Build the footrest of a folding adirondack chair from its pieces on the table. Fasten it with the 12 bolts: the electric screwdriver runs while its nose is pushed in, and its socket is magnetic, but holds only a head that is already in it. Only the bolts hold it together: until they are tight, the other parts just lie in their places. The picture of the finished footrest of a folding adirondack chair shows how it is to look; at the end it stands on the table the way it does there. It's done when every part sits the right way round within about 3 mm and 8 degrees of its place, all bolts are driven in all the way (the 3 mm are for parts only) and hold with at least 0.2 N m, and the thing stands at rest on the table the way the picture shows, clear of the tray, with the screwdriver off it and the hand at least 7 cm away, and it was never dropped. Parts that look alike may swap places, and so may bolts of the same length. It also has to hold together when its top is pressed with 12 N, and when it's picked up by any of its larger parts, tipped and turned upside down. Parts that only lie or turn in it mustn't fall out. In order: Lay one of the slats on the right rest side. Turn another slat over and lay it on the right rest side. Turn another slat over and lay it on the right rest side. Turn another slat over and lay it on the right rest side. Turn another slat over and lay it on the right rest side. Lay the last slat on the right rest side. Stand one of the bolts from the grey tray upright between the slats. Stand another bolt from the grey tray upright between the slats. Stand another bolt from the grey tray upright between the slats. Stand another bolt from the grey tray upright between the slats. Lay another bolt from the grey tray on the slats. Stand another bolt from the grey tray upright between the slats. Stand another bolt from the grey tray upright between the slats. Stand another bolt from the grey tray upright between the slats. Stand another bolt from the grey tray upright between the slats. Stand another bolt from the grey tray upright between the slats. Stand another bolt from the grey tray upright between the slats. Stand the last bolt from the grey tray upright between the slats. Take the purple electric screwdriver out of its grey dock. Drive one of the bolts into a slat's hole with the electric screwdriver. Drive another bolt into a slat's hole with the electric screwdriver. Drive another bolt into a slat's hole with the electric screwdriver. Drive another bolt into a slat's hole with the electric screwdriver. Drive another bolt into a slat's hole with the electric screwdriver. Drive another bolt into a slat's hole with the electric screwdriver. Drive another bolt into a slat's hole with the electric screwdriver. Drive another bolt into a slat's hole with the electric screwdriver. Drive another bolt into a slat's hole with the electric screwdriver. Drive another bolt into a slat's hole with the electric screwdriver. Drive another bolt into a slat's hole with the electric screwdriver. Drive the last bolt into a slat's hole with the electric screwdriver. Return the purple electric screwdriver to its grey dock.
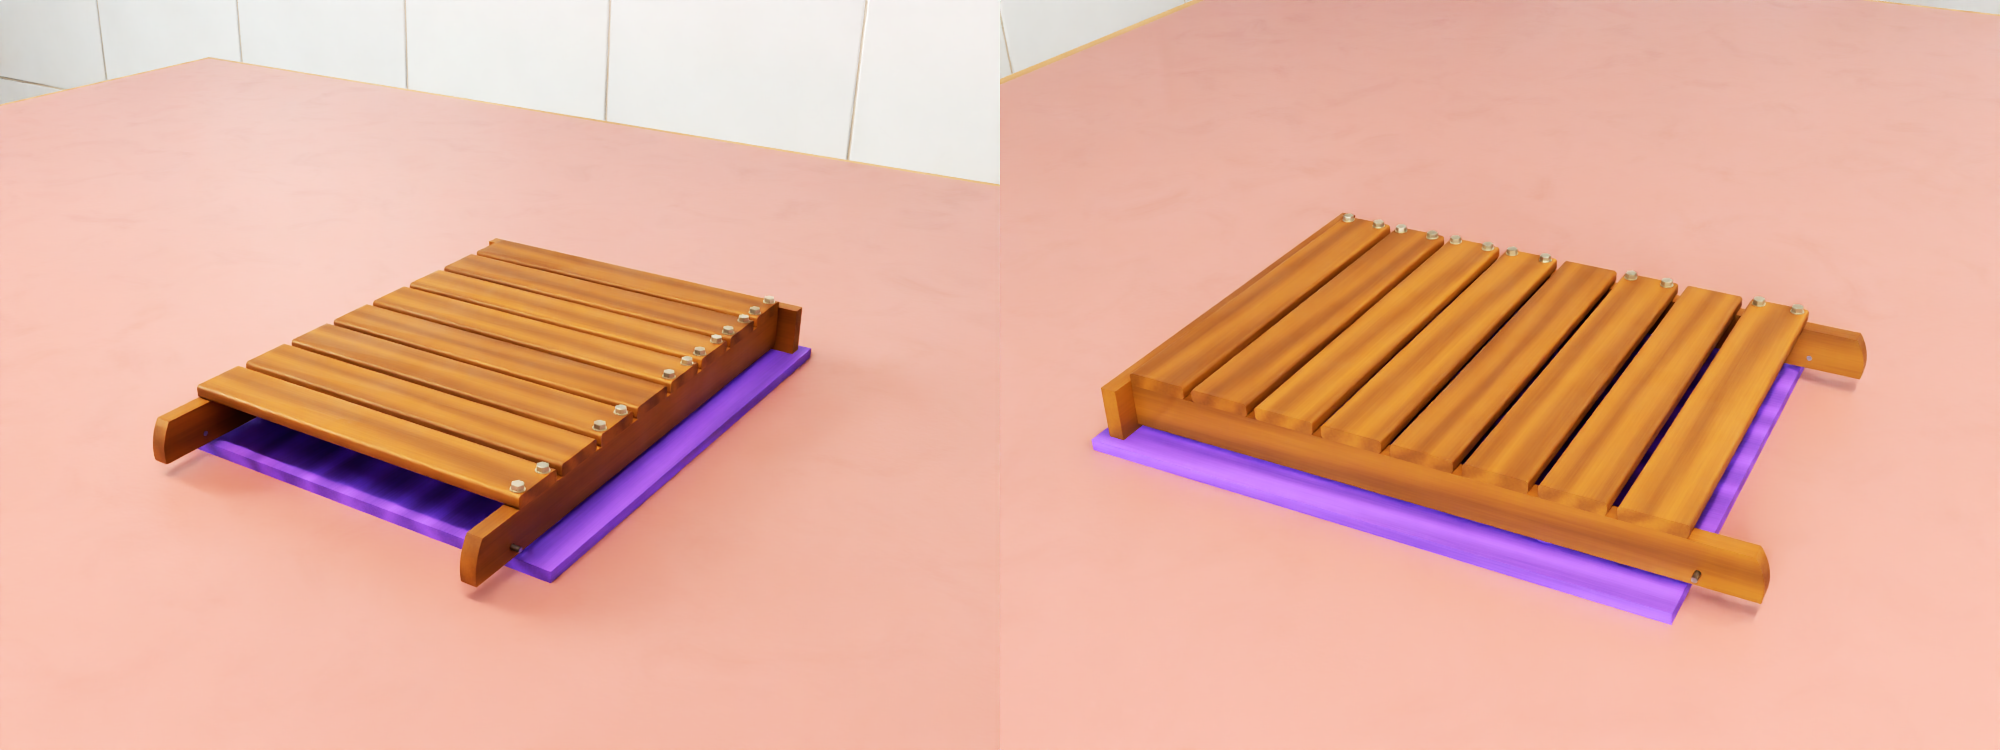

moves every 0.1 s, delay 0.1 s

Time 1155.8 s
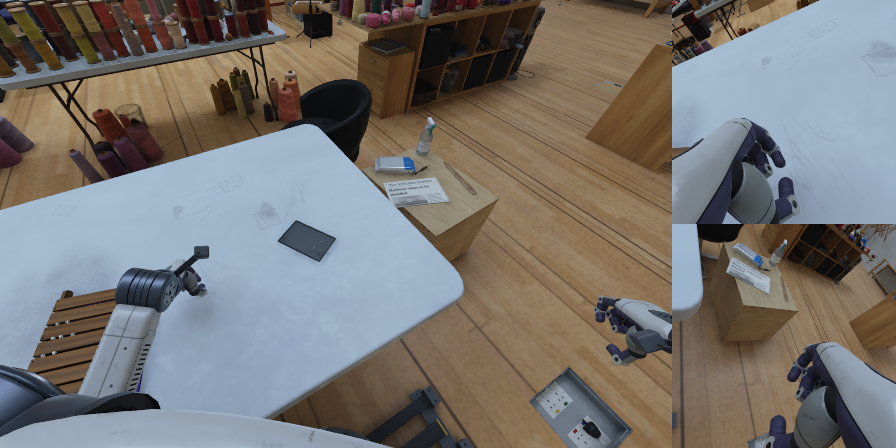C549 R628641297500600500521500598027t516518607i516576607m506544575r490540566l479539559e619601191 L417661336522597511565493424005t518467606i518439608m507456574r490460566l479461560e413631230 E512549

L551502531496491505500e533513550
L551502532496491505500e524506553
L551501532496492505500e518500556
L552501532496492505500e519496558
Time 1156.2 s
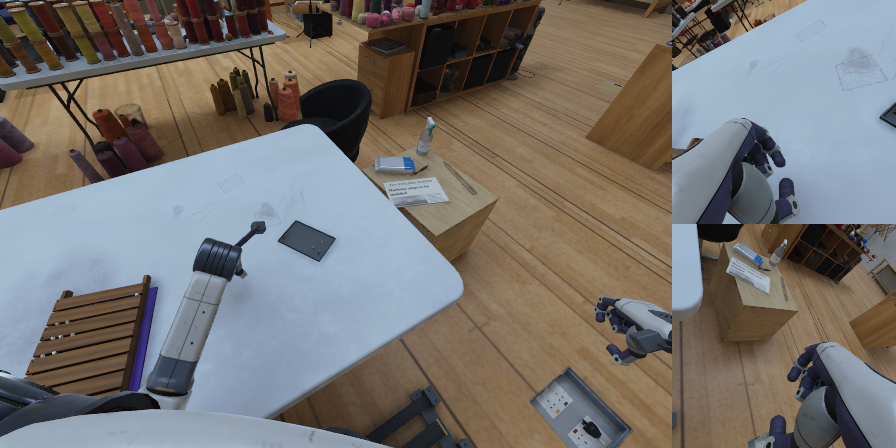C549 R628641297500600500521500598027t516518607i516576607m506544575r490540566l479539559e619601191 L437662348514599508574495433006t518468607i518438608m507456574r490460566l479461560e426637250 E512549

L552500532496491505500e518491561
L549500530496491505500e524488557
L545500528497492505500
L539501523497493504500
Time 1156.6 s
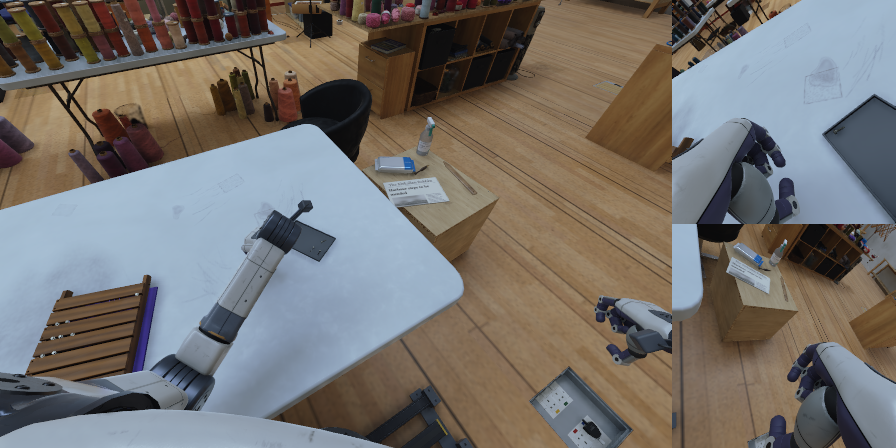C549 R628640297500600500521500598027t516518607i516576607m506544575r490540566l479539559e619601191 L459662361505600503583497444006t518468607i518438608m507456574r490460566l479461560e438633277 E512549

L532500517498495502500
L522499512498496502500
L514499508
L508500505499498501500
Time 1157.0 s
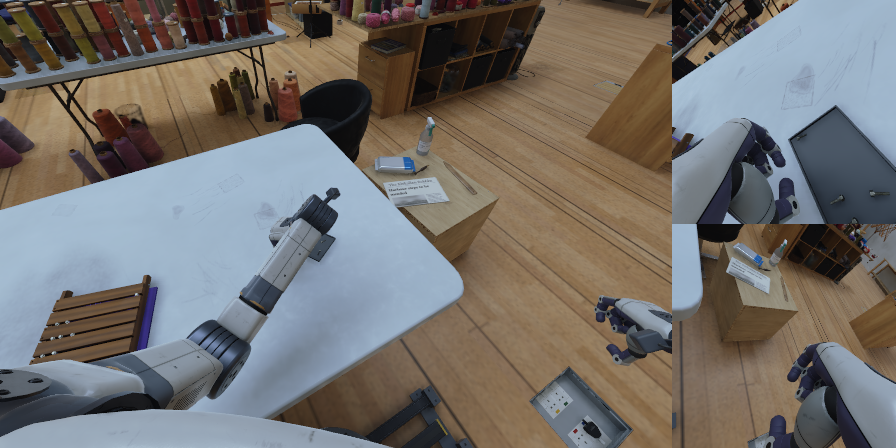C549 R628641297500600500521500598027t516518607i516576607m506544575r490540566l479539559e619601191 L469662367501600500586499450006t518468607i518438608m507456574r490460566l479461560e448630284 E512549

L504500502
L502500501
hold
hold
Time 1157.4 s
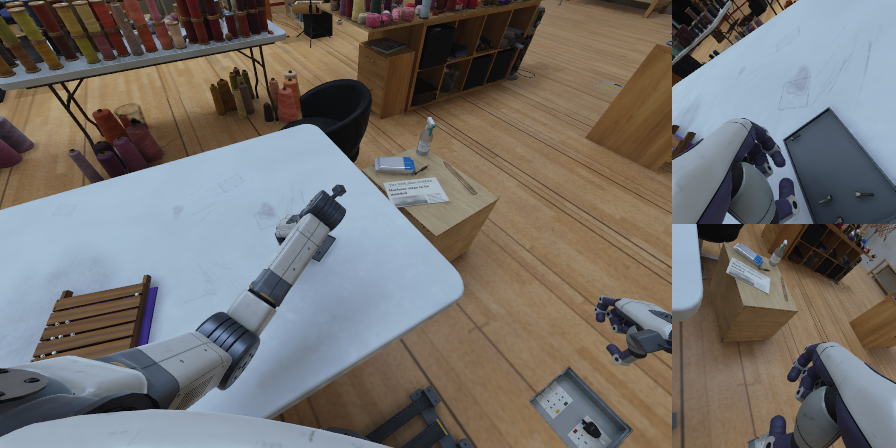C549 R628640297500600500521500598027t516518607i516576607m506544575r490540566l479539559e619601191 L472662369500600499587499451006t518468607i518438608m507456574r490460566l479461560e451629286 E512549

L500500500
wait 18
Lt500501500i500499500
L505500498499500498500t500505501i499495500
L512501495498500496500t500503500i500498500
L522502491497500494500t499511501i498489500
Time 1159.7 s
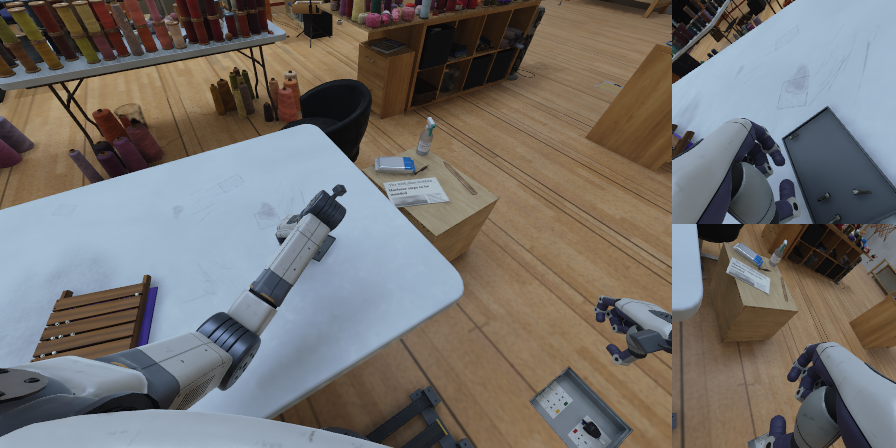C549 R628640297500600500521500598027t516518607i516576607m506544575r490540566l479539559e619601191 L474662368503600498587497451011t518471607i518435608m507456574r490460566l479461560e452629286 E512549

L531502488495500491500t498509500i499491500
L534502487494500490500t499509500i499489500e513498500
L529502487495500491500t498509504i499492504e505498503
L520504490496500493500t499508504i498491507
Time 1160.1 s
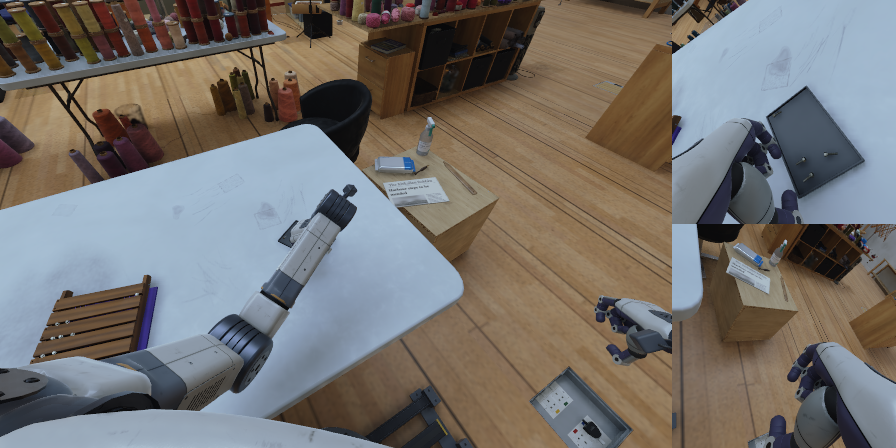C549 R628641297500600500521500598027t516518607i516576607m506544575r490540566l479539559e619601191 L485663364513599492586485452026t516481607i516424608m507456574r490460566l479461560e456629285 E512549

L512506494t499508506i499493507
L507509497499500498500t499504504
L503510499
L501510501t500501502
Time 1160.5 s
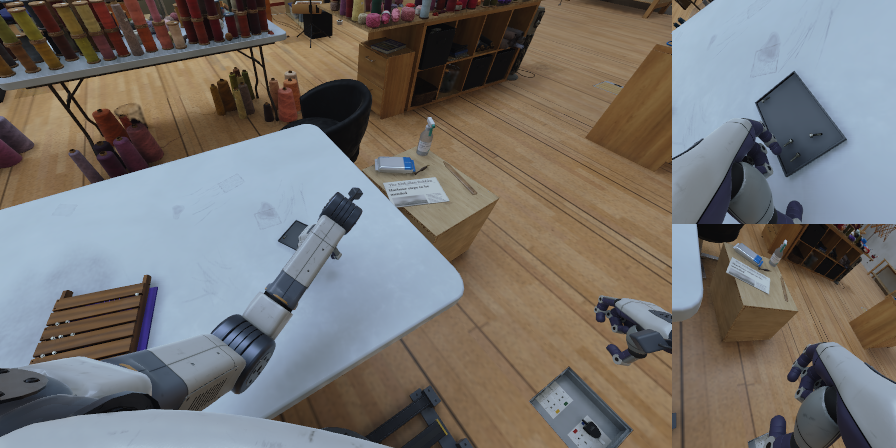C549 R628640297500600500521500598027t516518607i516576607m506544575r490540566l479539559e619601191 L490665361518598490585479452039t515490614i515416616m507456574r490460566l479461560e458628285 E512549

L499508502
L499505504
L499502506
L499500508
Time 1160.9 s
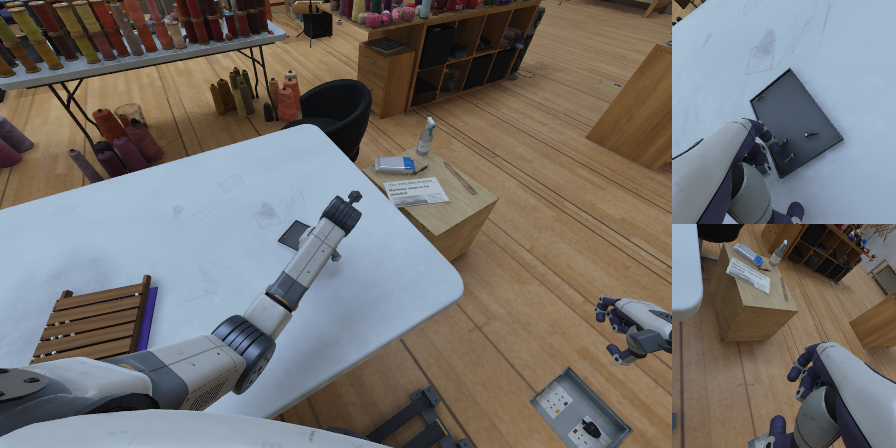C549 R628640297500600500521500598027t516518607i516576607m506544575r490540566l479539559e619601191 L490668362518598490585479452040t515490616i515416616m507456574r490460566l479461560e458629285 E512549

L499500508
L499499508
L499499508
L498499509
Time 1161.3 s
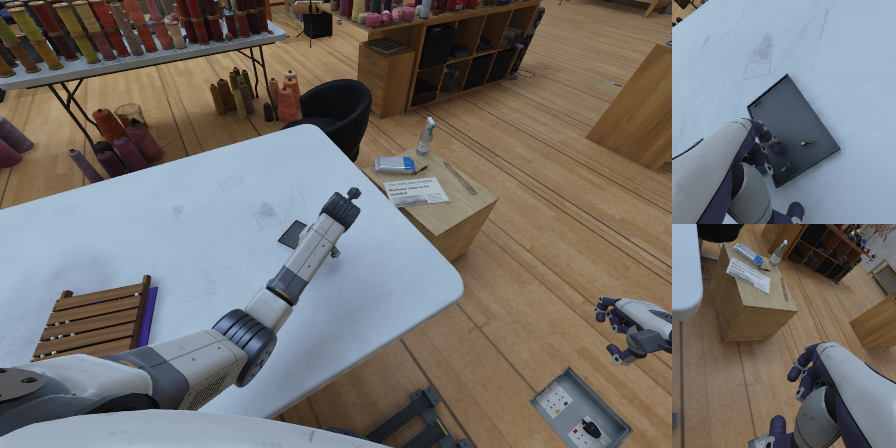C549 R628640297500600500521500598027t516518607i516576607m506544575r490540566l479539559e619601191 L489668365518598490585479452040t515490616i515416616m507456574r490460566l479461560e458627287 E512549

L498500509
L498499508
L499498506
L500496503
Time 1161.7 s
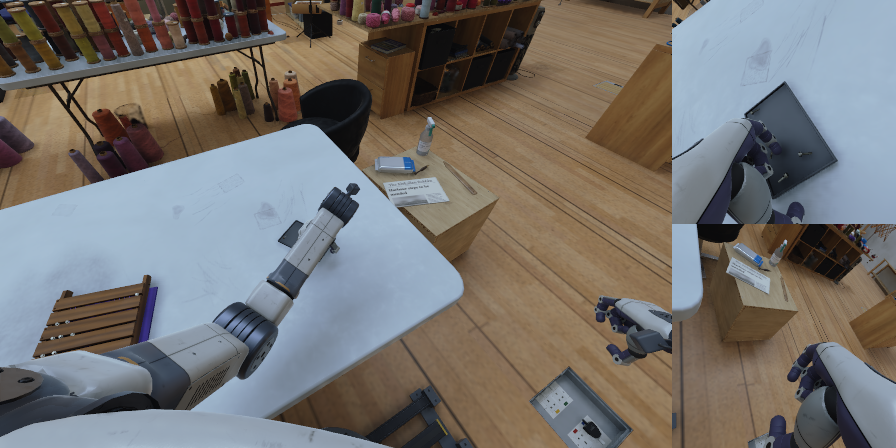C549 R628640297500600500521500598027t516518607i516576607m506544575r490540566l479539559e619601191 L489668369518598490585479452040t515490616i515416616m507456574r490460566l479461560e459626290 E512549

L500493500e497498503
L501492498
L500494498
hold
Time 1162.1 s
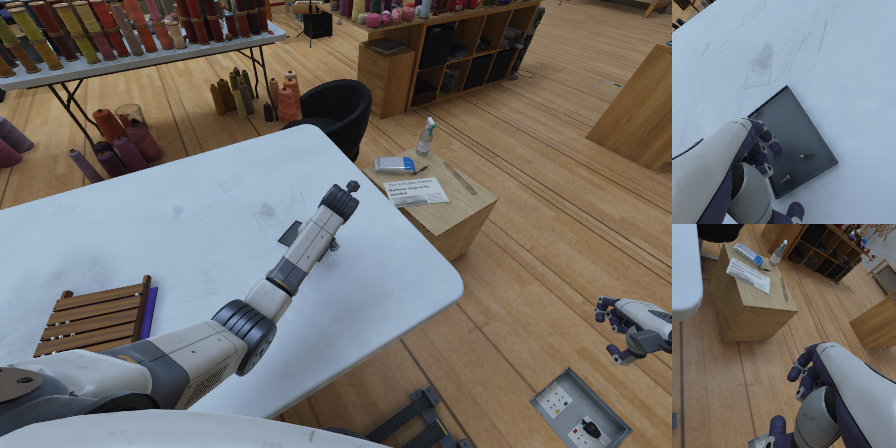C549 R628641297500600500521500598027t516518607i516576607m506544575r490540566l479539559e619601191 L489665369518598490585479452040t515490616i515416616m507456574r490460566l479461560e458625291 E512549

hold
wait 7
L498499500t500495494i500504495
L495499500500500501500t500496499i500504499r500500499l500500499
L490498500501500503500t500493499i500507499m500500497r500500497l500500498
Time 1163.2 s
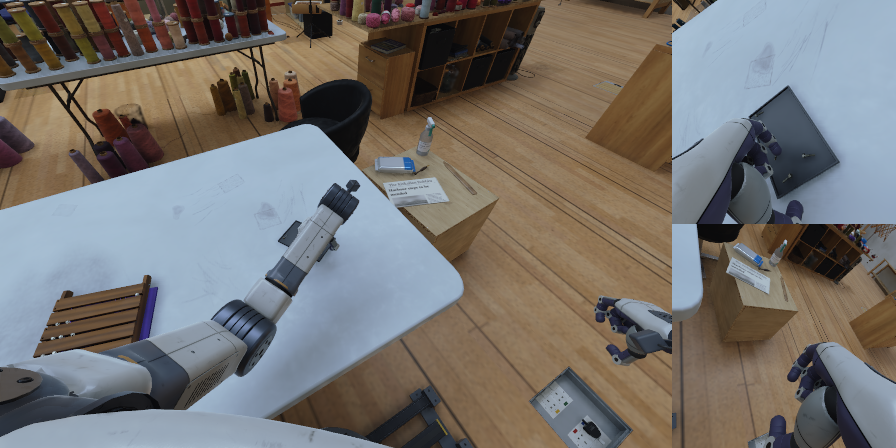C549 R628641297500600500521500598027t516518607i516576607m506544575r490540566l479539559e619601191 L488665368518598490585479452035t515488613i515419614m507456574r490460566l479461560e458625291 E512549

L485498500503500505500t501490498i501510498l501500497
L480497500504500507500t501492497i501508497m500500497r500500497
L477497499504500507500t501494498i501506498m500500497r500500497l501499497
L477496500504500507500t500499499i500501499m500500497
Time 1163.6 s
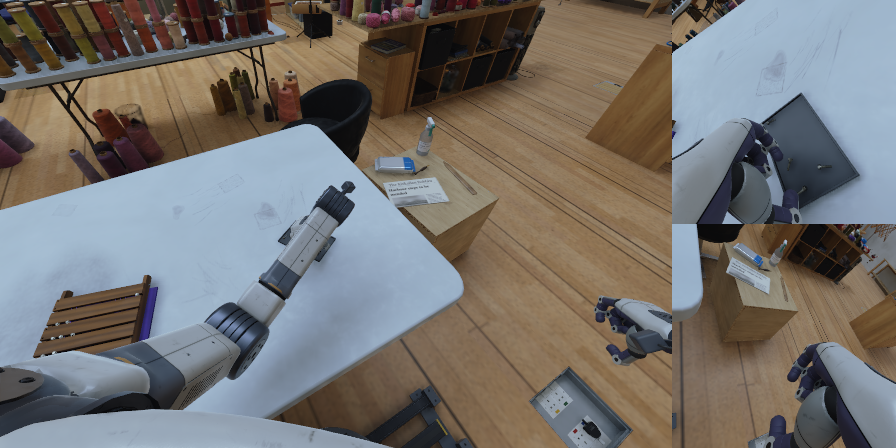C549 R628641297500600500521500598027t516518607i516576607m506544575r490540566l479539559e619601191 L482664369511599494587487452021t516478611i516428612m507456571r491460563l479461557e455626290 E512549

L479496500504500507500t501492493i502508493m500500497r500500497l500500498
L483497500503500506500t501491493i502508493m500500497r499500497l500500498
L488498499502500504500t502489494i502510494m500500497l500500498
L493499500501500503500t501494498i501505499m500500497r500499497l500499498
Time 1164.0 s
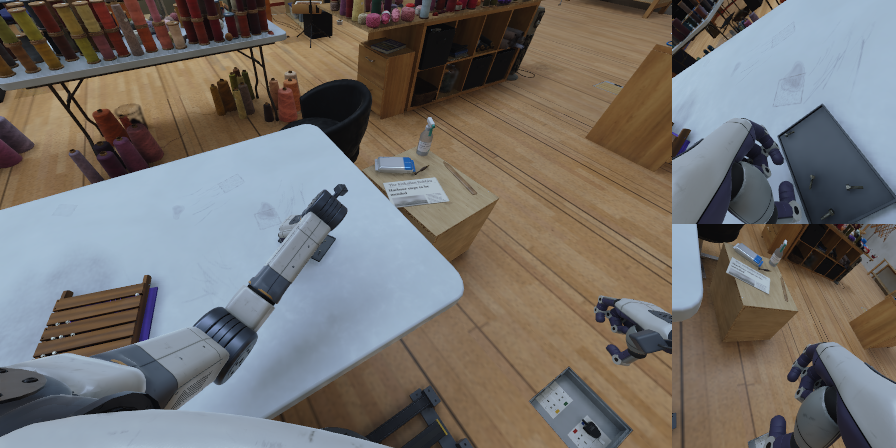C549 R628641297500600500521500598027t516518607i516576607m506544575r490540566l479539559e619601191 L474663369503600498587497451009t517470605i518436605m507456567r490460559l479460554e449628288 E512549

L496499500501500502500t501496499i500503500m500500497r500499498l500499498
L498499500t500497499i500503500m500499498
L499500500t501496499i501504499m500499498r500499499l500499499
Lt501495500i501505500
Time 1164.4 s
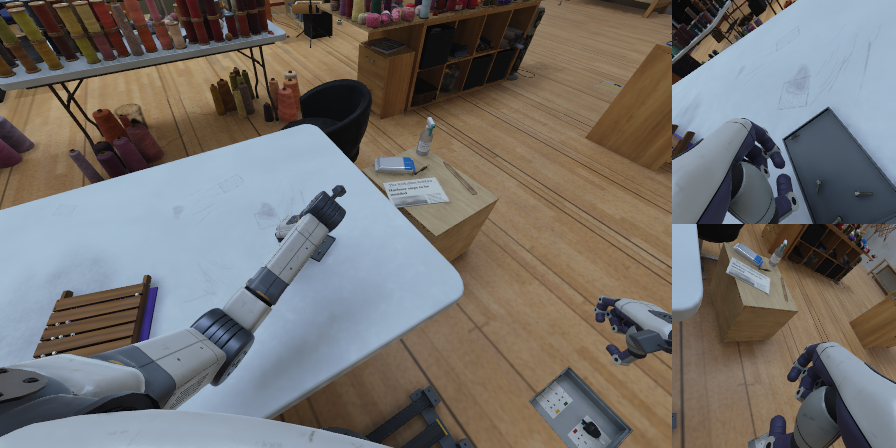C549 R628641297500600500521500598027t516518607i516576607m506544575r490540566l479539559e619601191 L472662369501600500587499451000t518463603i519442604m507455563r490459557l479459552e448628288 E512549

Lt500505504i499496504m500501508r500501507l500502506
hold
hold
Lm499500505
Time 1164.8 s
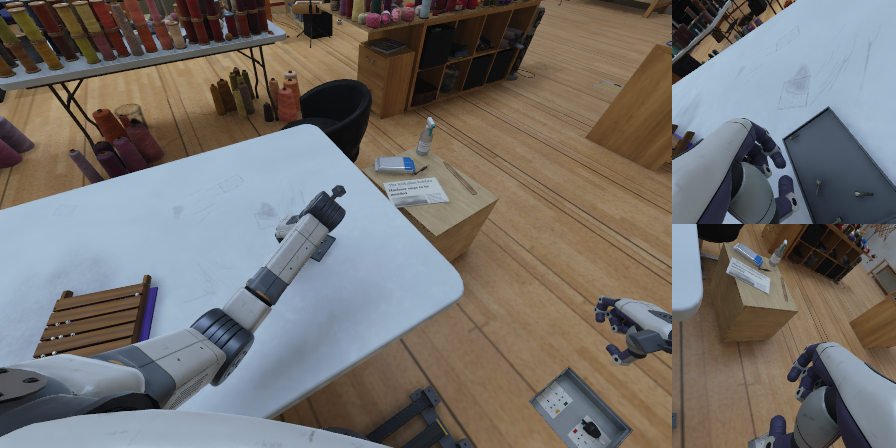C549 R628641297500600500521500598027t516518607i516576607m506544575r490540566l479539559e619601191 L472663369501600500587499451004t518467607i518439608m507456571r490460563l478461557e448628288 E512549

Lm499500502r500500502l501500502
Lm500500502
Lm500500502r500500502
Ll500500501
Lm500500501
hold
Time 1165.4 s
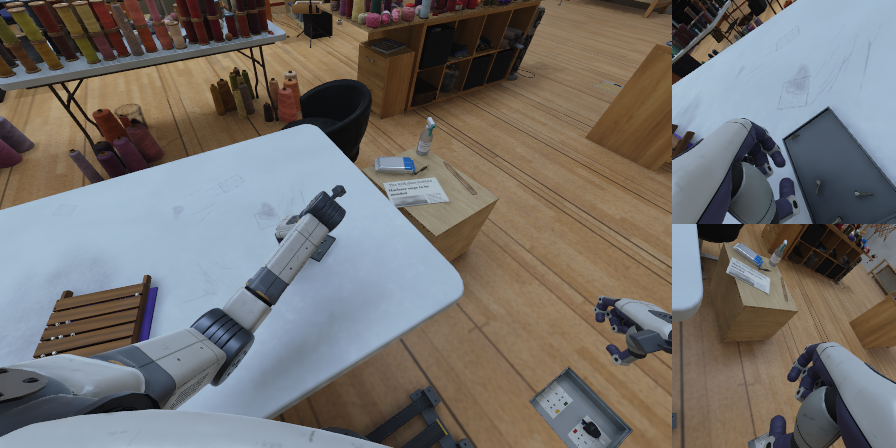C549 R628641297500600500521500598027t516518607i516576607m506544575r490540566l479539559e619601191 L472663369501600500587499451005t518468607i518438608m506457574r490460566l479461560e448628288 E512549

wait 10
L500500500500502500500
L500500500500506500500
L501500500500511500500
L501501500500517500500
L501501501500522500500e477503495
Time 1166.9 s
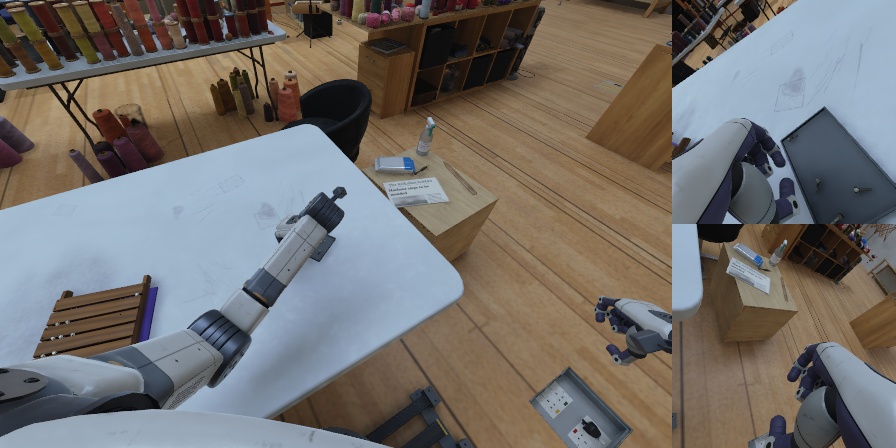C549 R628641297500600500521500598027t516518607i516576607m506544575r490540566l479539559e619601191 L472663369501600499582499443005t518468607i518438608m506457574r490460566l479461560e444629286 E512549

L502501501500524500500
L502501501500524500500
L502502501500524500500
L502501501500525500500
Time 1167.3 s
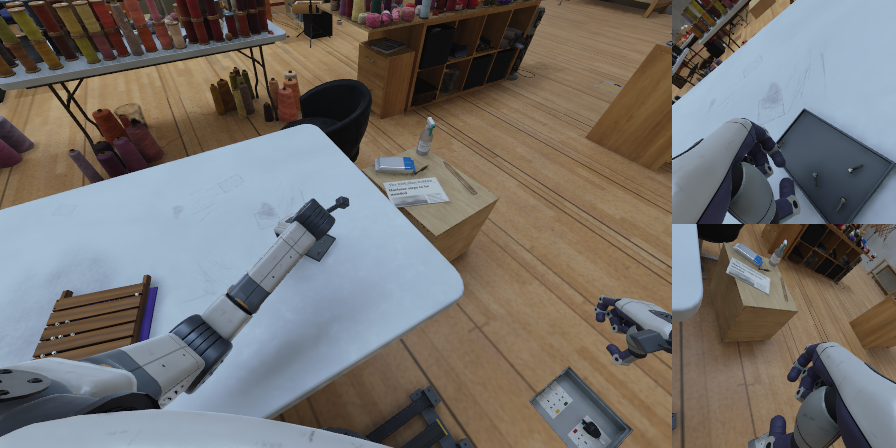C549 R628640297500600500521500598027t516518607i516576607m506544575r490540566l479539559e619601191 L473663369500600499559499420005t518468607i518438608m506457574r490460566l479461560e435629284 E512549

L502501501500525499500
L502501501500525499500e472495498
L501501501500525499500
L501501501500524500500
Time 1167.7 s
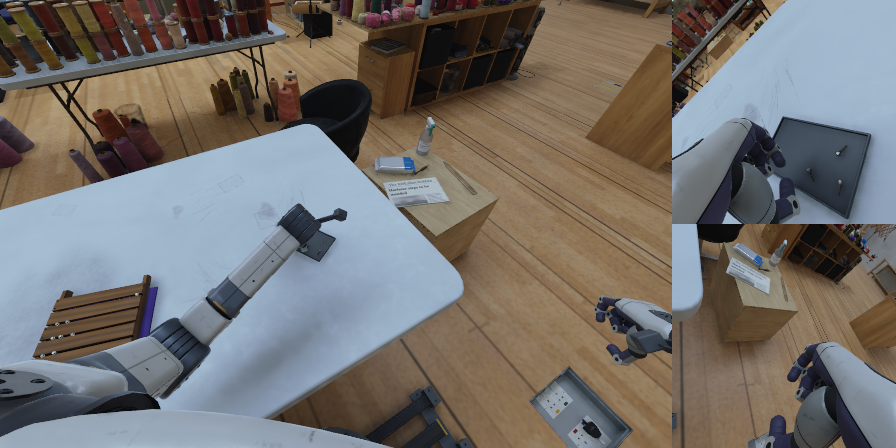C549 R628640297500600500521500598027t516518607i516576607m506544575r490540566l479539559e619601191 L474663370500600499533499406005t518468607i518438608m506457574r490460566l479461560e428628283 E512549

L502501501500524500500
L502501501500525499500
L502501501500525499500
L501501501500525499500
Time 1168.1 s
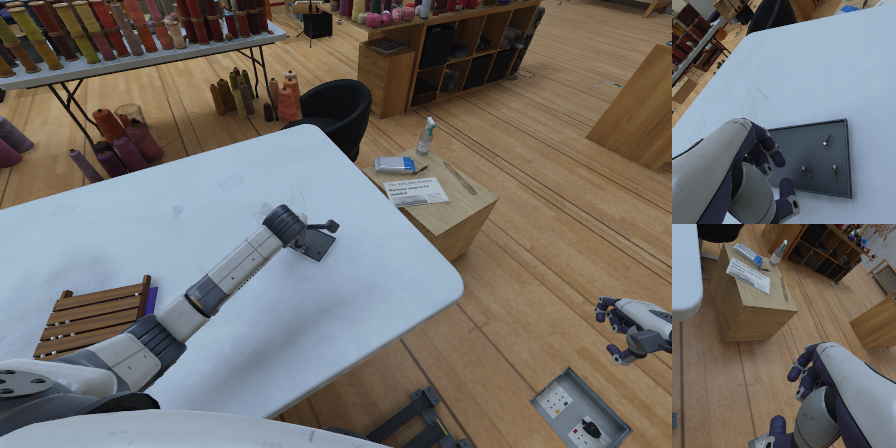C549 R628641297500600500521500598027t516518607i516576607m506544575r490540566l479539559e619601191 L474664370500600499495499400005t518468607i518438608m506457574r490460566l479461560e416624284 E512549

L501502501500524499500
L501502501501524499500
L502502501501525499500
L502502501500525499500
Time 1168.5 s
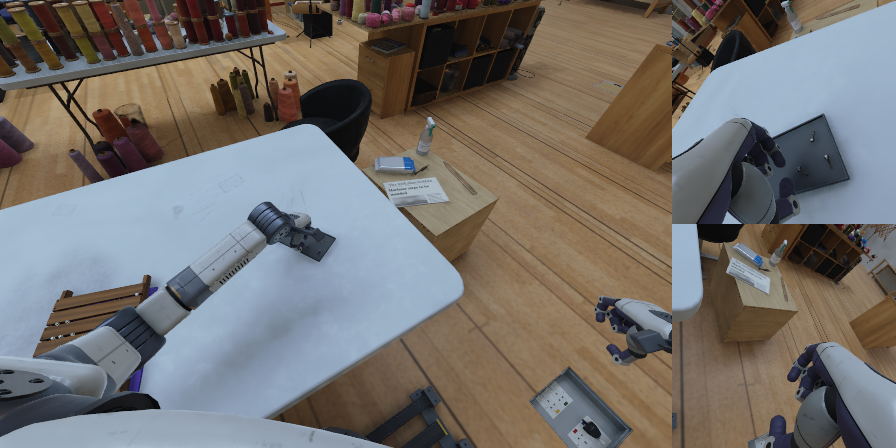C549 R628640297500600500521500598027t516518607i516576607m506544575r490540566l479539559e619601191 L475664370500600500463500407005t518468607i518438608m506457574r490460566l479461560e409620286 E512549

L502501502500524499500
L502502501500524499500
L502502501500525499500
L501503501500525499500
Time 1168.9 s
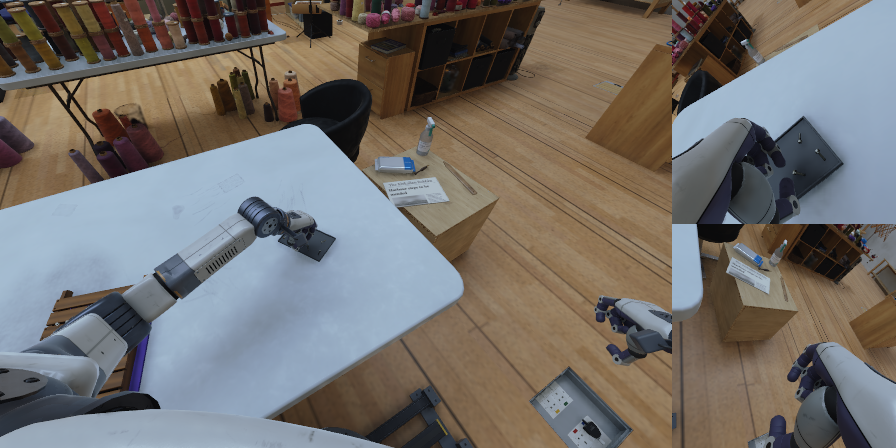C549 R628640297500600500521500598027t516518607i516576607m506544575r490540566l479539559e619601191 L476665371501600500437501422005t518468607i518438608m506457574r490460566l479461560e406615290 E512549

L502502501500525499500
L502502501501525499500
L502502501501525499500
L502502500500525500500
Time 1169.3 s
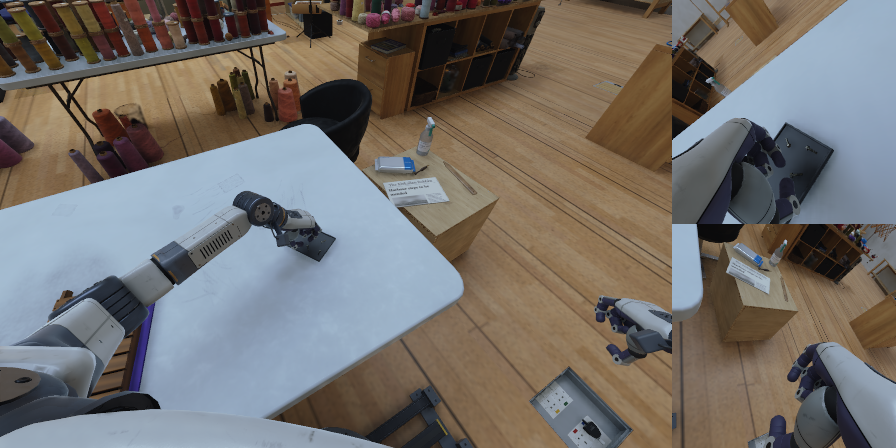C549 R628640297500600500521500598027t516518607i516576607m506544575r490540566l479539559e619601191 L477666371502600500415502448005t518468607i518438608m506457574r490460566l479461560e406611295 E512549

L502502500500525500500
L503502501500525499500
L502503501500525499500
L502503502500524499500
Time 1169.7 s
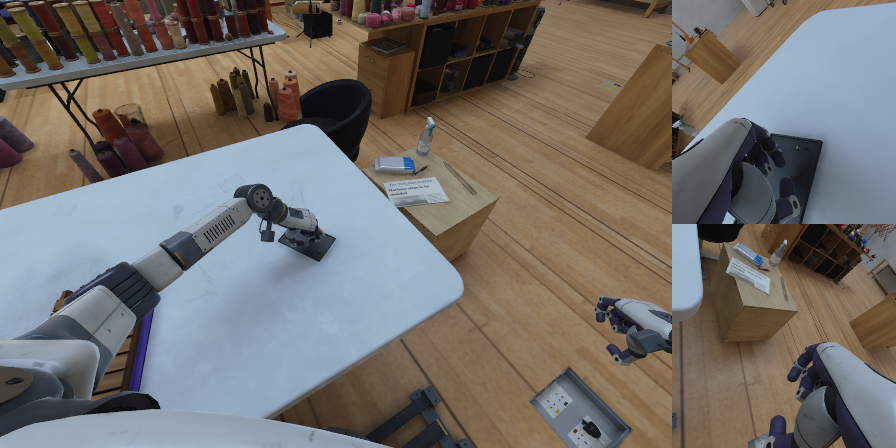C549 R628640297500600500521500598027t516518607i516576607m506544575r490540566l479539559e619601191 L478667371503600499402503483005t518468607i518438608m506457574r490460566l479461560e412609302 E512549

L502503501500524500500
L502503501501521500500
L501503501501517500500
L500504501500512500500
